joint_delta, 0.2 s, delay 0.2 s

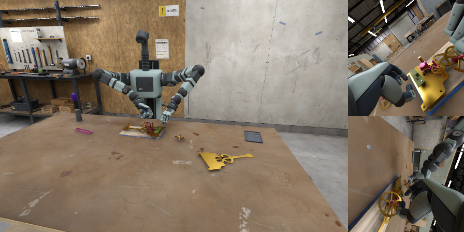R joints 108 17 61 115 15 35 -106, 489 84 68, 66 7 -75, 6 99 15, 8, tips 15 25 91, 15 54 92, 5 37 62, -9 33 56. L joints 127 52 26 116 0 21 -53, 551 204 56, 27 -28 -92, -93 19 -33, 5, tips 15 -27 90, 15 -53 92, 6 -36 62, -9 -34 55. Torso joints 599. Base. Camera 1681 362 526, -94 -7 -34, -7 100 0

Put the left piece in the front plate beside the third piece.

R434491388536174654153499t500500500i500500500m500501500r500500500 L507501500502506498504501t500500500i500500500m500500500r500500500 T496 B500500500
